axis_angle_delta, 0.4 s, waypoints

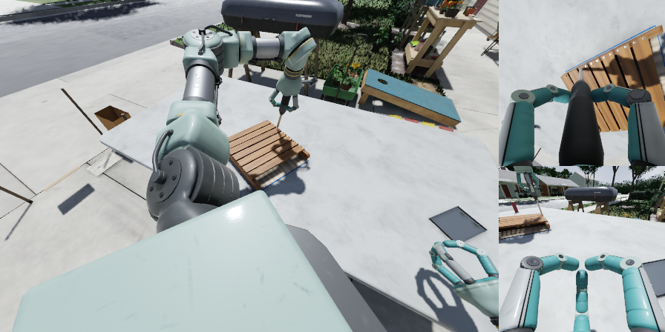R 578 -44 868, 34 93 -14, 79 -36 -50, 10, tips 0 -13 132, 11 7 133, -11 7 132. L 473 590 968, 11 25 -96, 19 -96 -22, 27, tips 0 21 133, 19 -14 132, -18 -10 132. Base. Head 64 50. Camera 58 70 1354, 28 57 -77, 90 -44 0

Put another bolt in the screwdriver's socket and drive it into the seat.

right position: 0.1 0.1 0.0; gripper: 1.1; thumb: 0.0 0.0 0.1; index: 0.0 0.0 0.0; middle: 0.1 0.0 0.0
left position: 1.6 4.0 0.5; rotation: -0.94 0.33 0.00 14.1; gripper: 1.2; thumb: 0.1 -1.6 -1.0; index: -2.0 1.5 -1.7; middle: 1.6 0.7 -1.0
base: 0.0 0.0 0.0
head: -0.1 0.0
